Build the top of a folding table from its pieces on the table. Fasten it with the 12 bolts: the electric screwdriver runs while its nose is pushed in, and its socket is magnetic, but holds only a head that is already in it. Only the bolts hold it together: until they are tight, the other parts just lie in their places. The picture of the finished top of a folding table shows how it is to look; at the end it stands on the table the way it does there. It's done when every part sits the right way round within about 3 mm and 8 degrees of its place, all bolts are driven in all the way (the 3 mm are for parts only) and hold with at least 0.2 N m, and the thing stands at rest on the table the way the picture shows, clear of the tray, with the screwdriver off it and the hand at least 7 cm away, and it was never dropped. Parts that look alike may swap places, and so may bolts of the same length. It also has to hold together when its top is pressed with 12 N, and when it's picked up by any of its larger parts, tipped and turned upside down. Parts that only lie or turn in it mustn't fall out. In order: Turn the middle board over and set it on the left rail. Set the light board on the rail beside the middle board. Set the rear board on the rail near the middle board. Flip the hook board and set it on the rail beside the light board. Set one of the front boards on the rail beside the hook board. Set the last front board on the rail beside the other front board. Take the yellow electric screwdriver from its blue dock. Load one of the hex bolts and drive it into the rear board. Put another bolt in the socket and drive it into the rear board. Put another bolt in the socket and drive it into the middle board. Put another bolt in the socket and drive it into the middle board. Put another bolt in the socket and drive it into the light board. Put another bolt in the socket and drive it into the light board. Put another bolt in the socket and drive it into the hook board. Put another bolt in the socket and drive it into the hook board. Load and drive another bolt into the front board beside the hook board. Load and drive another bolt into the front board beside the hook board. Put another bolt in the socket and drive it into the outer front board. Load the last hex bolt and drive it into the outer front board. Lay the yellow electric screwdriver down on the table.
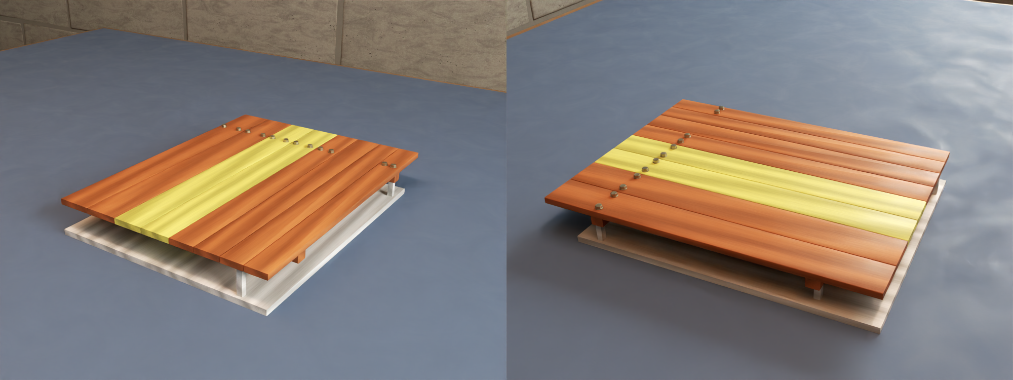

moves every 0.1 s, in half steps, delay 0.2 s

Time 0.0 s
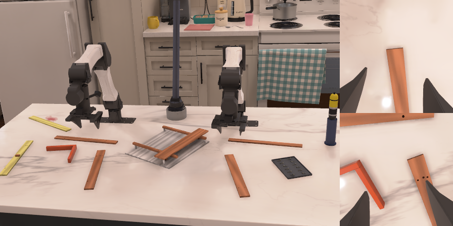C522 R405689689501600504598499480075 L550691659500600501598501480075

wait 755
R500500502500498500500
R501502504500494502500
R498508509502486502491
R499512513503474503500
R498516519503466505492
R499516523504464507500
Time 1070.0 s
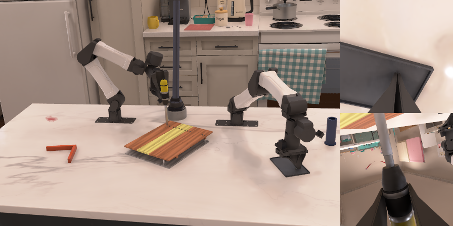C522 R484675719535522409593501536032 L612714627498600493535494407001

R461598520518492545500 L445472489491496516500
R457616528521490553500 L416470487487494523500
R451626529523490559500 L396472489486492530500
R451626531 L389474495489490533500
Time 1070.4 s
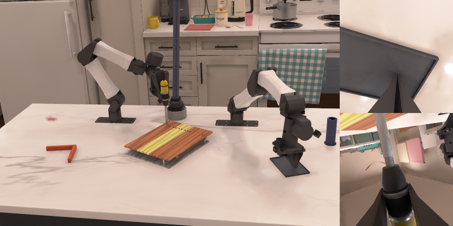C522 R485676719535523409593502536032 L606712626493599491537494407001

R451622531522488557500 L391476499491490533500
R452624533 L390478503493492532500
R452624533 L389478507493494534500
L386478510495494534500
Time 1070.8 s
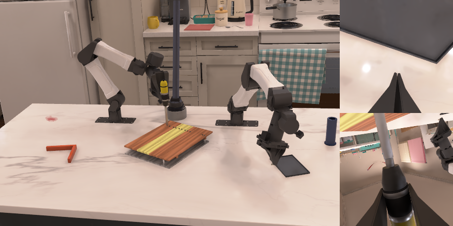C522 R484677719534523409593503535032 L588708625475595483543496410001

R452624533 L384478514497494533500
L385478516496496531500
L384478521499498533500
L388474522499500533500
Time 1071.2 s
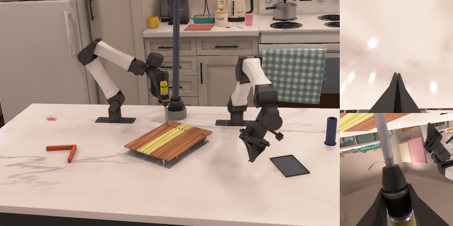C522 R484676719533523409594502535032 L563704627453586479548505412001

L392474521500500531500
L394478522500502531500
L393480525500504531500
L392480529500506531500
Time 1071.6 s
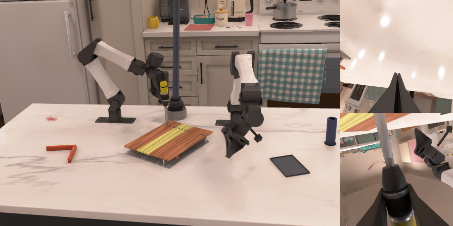C522 R484677719533523409594503535032 L541700631436573479546515413001

L391476533500508529500
L390474540500510529500
L393472543500510529500
L397472546498512529500
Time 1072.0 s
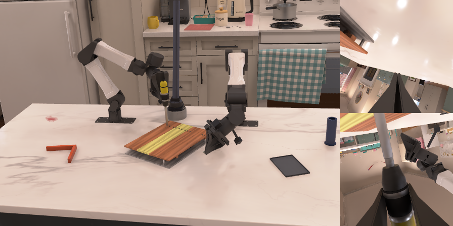C522 R484677719533523409594503535032 L519697636421559482539525411001

L402470549496514528500
L405466553496516528500
L406462559494518528500
R454626532 L411458564494520528500
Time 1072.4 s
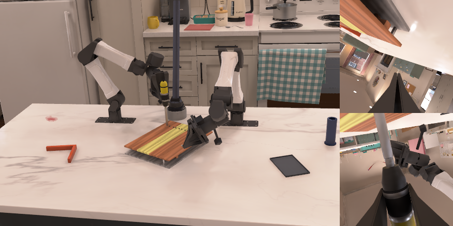C522 R484677719533523409594503535032 L499693644410543488527531409001

L417452571491522526500
L426448573491524526500
R452624533 L433448578491524526500
L441452580493524526500
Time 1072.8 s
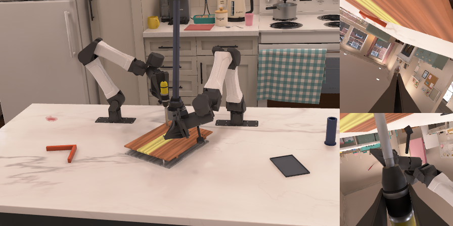C522 R484677719533523409594503535032 L483686654404527497512531406001

R452624533 L451458578495522524500
L470468562496516517500
L486478542496510509500
R452626533 L494488522499506504500
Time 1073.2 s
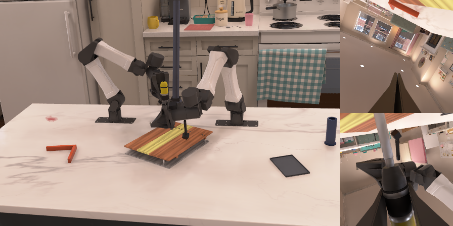C522 R484677719533523409594503535032 L468676671401509512490526404001

hold
hold
hold
R452626533
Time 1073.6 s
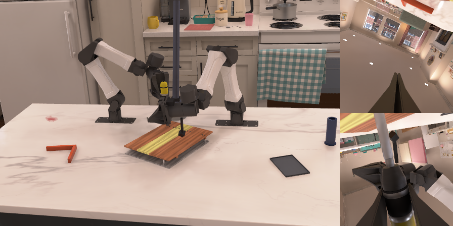C522 R484677719533523409594503535032 L467674675401505516485524404001

L501498506
hold
R450624533
hold
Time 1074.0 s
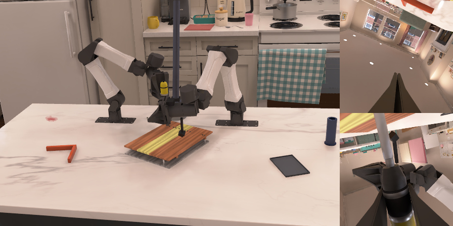C522 R484677719533523409594503535032 L467674675401505516485524404001

R454620532520486555500
R461604529518488547500
R470588523515490542500
R479572519513490534500
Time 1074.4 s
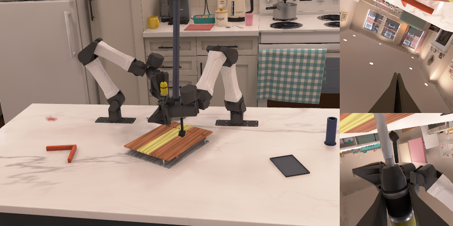C522 R484677719533522408594502535032 L467674675401505516485524404001

R486554513510492527500
R492536510506494517500
R499520506504494509500
R504506501501496504500
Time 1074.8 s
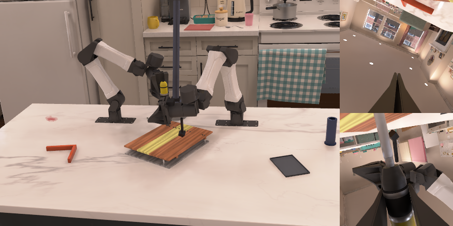C522 R484677719533522408594501534032 L467674675401505516485524404001

R508498500500496500500
R506498499500498498500
hold
hold
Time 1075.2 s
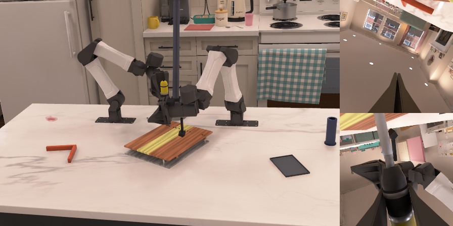C522 R484676719534521408594501535032 L467674675401505516485524404001

hold
R506496499
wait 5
R507494494503500497500
R506492491508500498500
R508492480516502501500
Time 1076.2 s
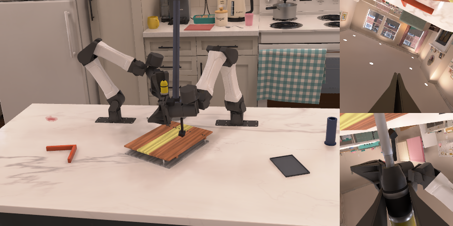C522 R484676719534522408594501535032 L467674675401505516485524404001

R513494473523502503500
R513496466529502504500
R512498463531502504500
R514496460531502502500
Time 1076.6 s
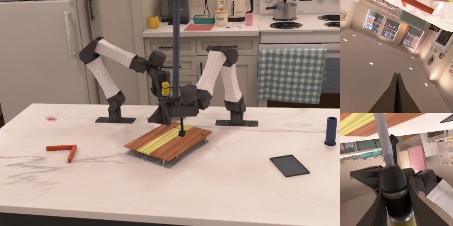C522 R485676716532532411594501535032 L467674675401505516485524404001

R518494461529502502500
R520490461525502501500
R521486463520502498500
R520474469509502492500
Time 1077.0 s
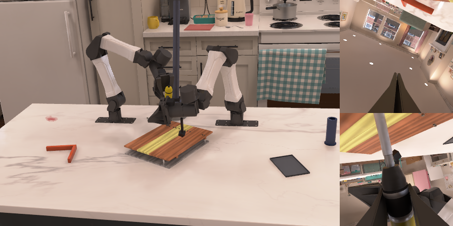C522 R487678710529554421594500534032 L467674675401505516485524404001

R519462475495504487500
R520454479488504484500
R520452477486504483500
R520454479
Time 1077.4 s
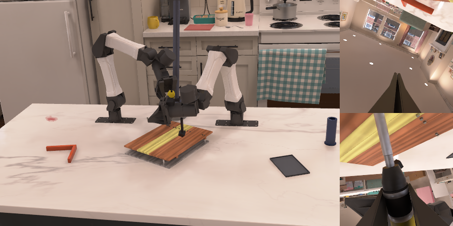C522 R489679707527564428594499534032 L467674675401505516485524404001

hold
R515460485
hold
hold
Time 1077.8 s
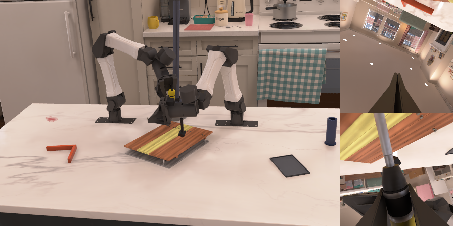C522 R489678706528562427594497534032 L467674675401505516485524404001

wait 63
R513456485
R510446481487504488500
R498426464481510488500
R487406450475518487500
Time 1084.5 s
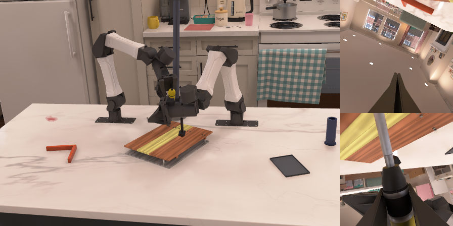C522 R489677706528562427594497534032 L467674675401505516485524404001

R471390431468526486500
R459384423465530487500
R446382421463534489500
R440380429463534491500
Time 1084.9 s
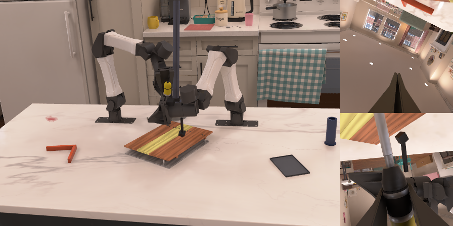C522 R486668700522556420597498526032 L467674675401505516485524404001

R437376436461534492500
R438376440461534492500
R447384434461534490500
R458398427463532489500
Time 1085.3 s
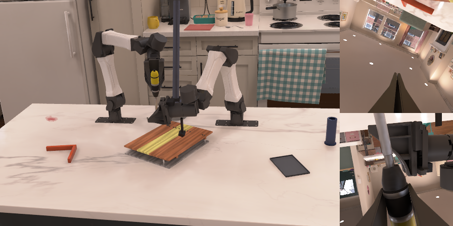C522 R473651686502539408600503503032 L467674675401505516485524404001

R471426429467528489500
R480452443471522490500
R489470466
R493474485
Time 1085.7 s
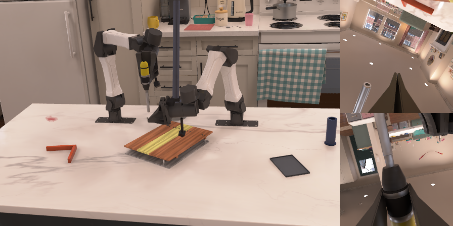C522 R466641675486526404599502486032 L467674675401505516485524404001

R494472493
R497468495488504492500
hold
hold
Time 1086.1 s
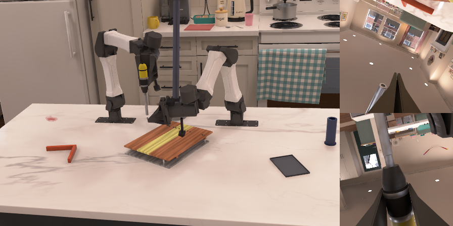C522 R465642671482522404598501482032 L467674675401505516485524404001

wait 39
L497496507508502498500
L494496509520500496500
L494494511527502494500
L497494513530502496500
L498490511520502498500
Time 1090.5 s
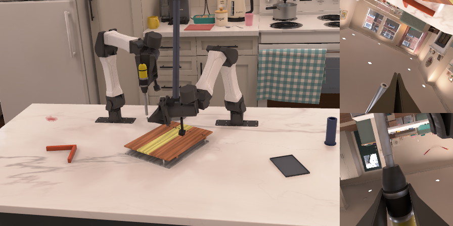C522 R465642671482522404598502482032 L466674676402505517485528405001

L499486506
L501486504
L501482504
R497466495 L501482506
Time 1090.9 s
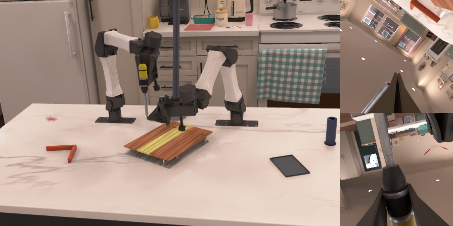C522 R465642671482522404598502482032 L466673678402505518486543411001

R497468495 L501482506
R497472497 L497482505495502505500
R498474498491502494500 L489484504495500505500
R496476499493502495500 L498484500
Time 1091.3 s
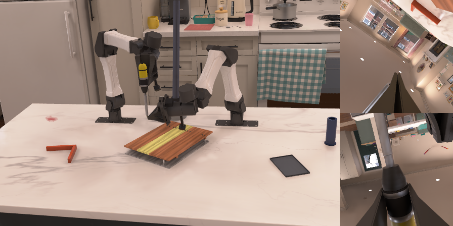C522 R465642671482522404598501482032 L467672678402506518487545411001

R493478497 L508486500
L506484507
R498478500493502495500 L496484511
L496482509493502506500
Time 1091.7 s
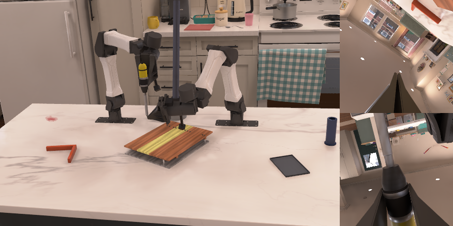C522 R465642671482521404598501482032 L467672678402505518487544411001

R494478499495504495500 L502480508
L501480506481502508500
R496480499 L495480505465502509500
L496482501455502512500
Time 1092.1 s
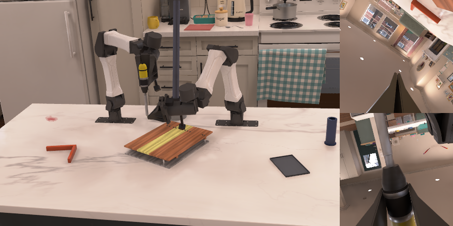C522 R465642671482522404598501482032 L467672679402505517487544411001

L500480500453502512500
R496482499493504497500 L500480502459500511500
R496482499493506497500 L498478502467498509500
R491482498493510497500 L498476502471496510500
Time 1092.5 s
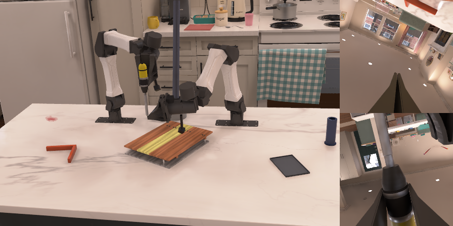C522 R465642671482522404598501482032 L466672679401505516486525404001

R491484496495512497500 L496476501473496510500
R493484495496512499500 L496476501481496508500
R493482497496514499500 L496476501490494508500
R496482499493506497500 L500478500493502508500
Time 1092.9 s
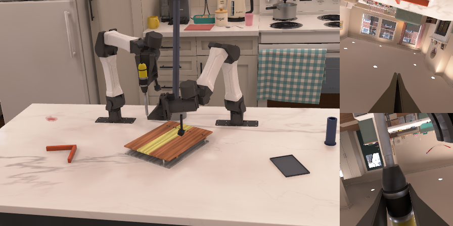C522 R465642671480522405598501479032 L466672678401505510490505401001

R496482499493494497500 L503484495493512506500
R500484498493484497500 L500486498493522504500
R500484498493480495500 L498486500492524502500
R500482498493480495500 L498486500492522502500
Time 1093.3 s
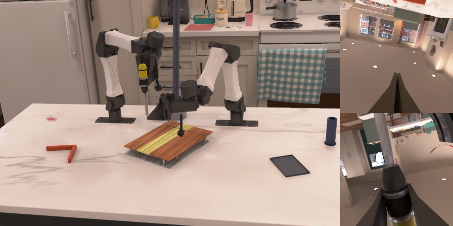C522 R465642671478522405598501478032 L467672677401505510490504401001

R500480498493480495500 L498484502493524504500
R500480498493482495500 L497486503493524504500
R498480498493482495500 L496486501495524503500
R498480498493492495500 L498482500495512503500
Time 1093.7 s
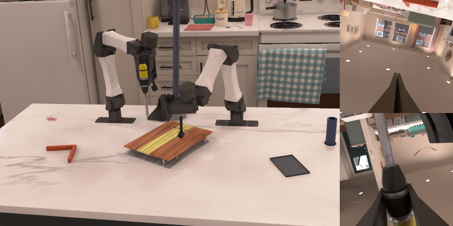C522 R465642671491522403600501491032 L467673677403506522478503402001

R498478498493506495500 L500478500495498505500
R497470497491510494500 L500486500497492505500
R493460495488508492500 L503496497498492502500
R493450495486506491500 L503502497502496498500
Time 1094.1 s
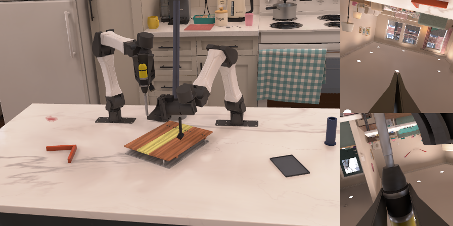C522 R466642672499521402600500499032 L466673678405507531469503405001

R497442495483504489500 L504510499503498497500
R494440491
R497440495481504490500 L500508502503498497500
hold
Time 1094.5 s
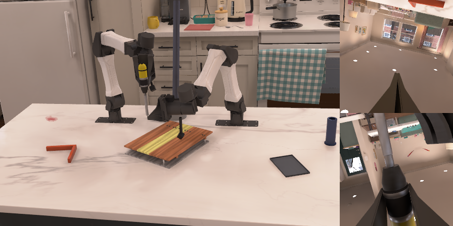C522 R465642671497521402600499497032 L467673677404507528472503404000

L504510499
hold
hold
hold
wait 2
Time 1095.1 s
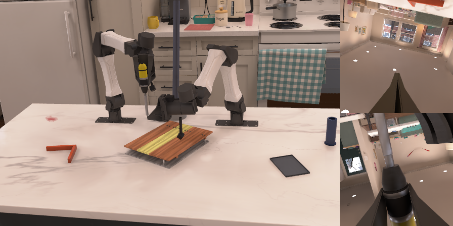C522 R465642671497521402600500497032 L467673677404506528472502404000

hold
R497446495483504487500 L502506502502500498500
R499452494485502489500 L502502500500500500514
R499452496 L500502500502500500513
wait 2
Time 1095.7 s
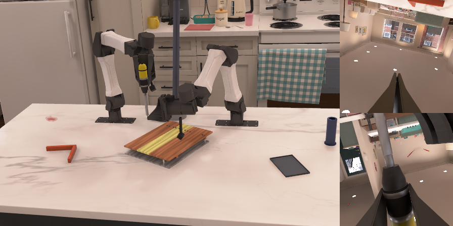C522 R465642671497522402600500497032 L467673677404506528472502404002

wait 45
L506504499500500500500
R499448494 L516506497500500500505
R497444495 L528504488502496498500
R497440495 L538498476503492495504
R500444500486500491500 L537488463505484493500
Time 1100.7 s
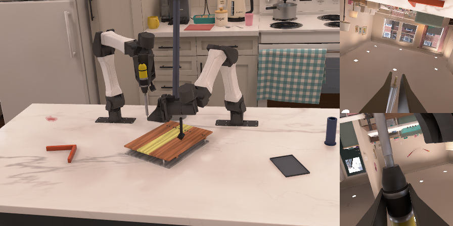C522 R465642671497522402600500497032 L468673677404506528472502404018

R502450508488498492500 L529482455508476490508
R504466520492496493500 L522474448509470486500
R515476532495492495500 L521472446511466485507
R523482542495488495500 L524474450511466483500
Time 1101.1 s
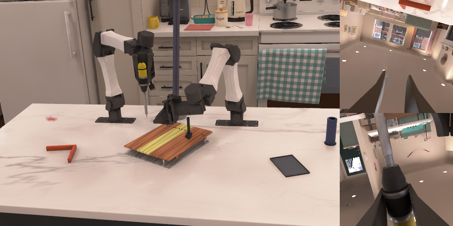C522 R465641672498522403600501498032 L474673670402510519482508402030

R526486548497486495500 L529476455511466483503
R527484549496486493500 L534476460511466483500
R529482549498486488500 L539478463511466483500
R530484547497486486500 L542480465510466481500
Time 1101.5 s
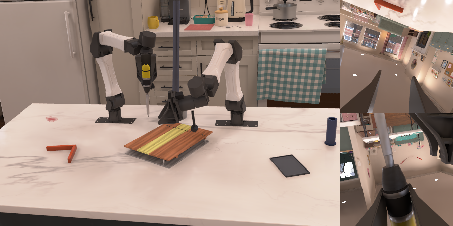C522 R468645680504528404600505506032 L479670661402521498506517402040

R532488544497486486500 L544480468508466482500
R532492544497486486500 L548478474508468480500
R532492544499488486500 L551478481508468480500
R532494542499490488500 L554476486506466480500
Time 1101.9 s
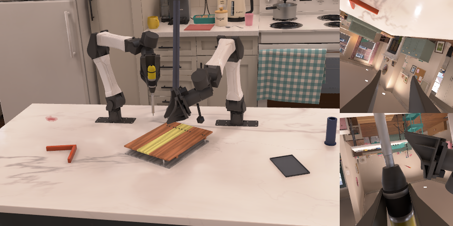C522 R473650690515533407599504517032 L487667654409534478530522407040

R533496540501488487500 L558476492506466480500
R529504539502490489500 L563476497506466480500
R524508538504490489500 L566476500506468480500
R524512536504490489500 L571474507506468480500
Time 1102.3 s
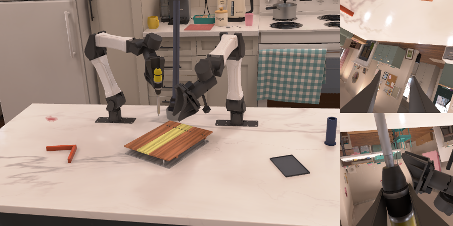C522 R479656700524540411596502526032 L497664651421548462553520417040

R525512531504492489500 L576468510506468478500
R524510528502494491500 L581466517506466478500
R523506522502494489500 L583464523504466479500
R519504512 L584466531506468478500
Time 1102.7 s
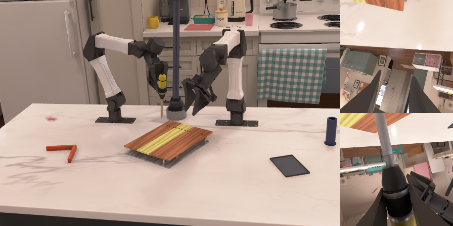C522 R482664709530547417594500534032 L511660652439561449572515432040

R515502503 L581468534506472480500
R514492497493500487500 L565474529505478485500
R515480493 L545482521502484489500
L522488510501492494500
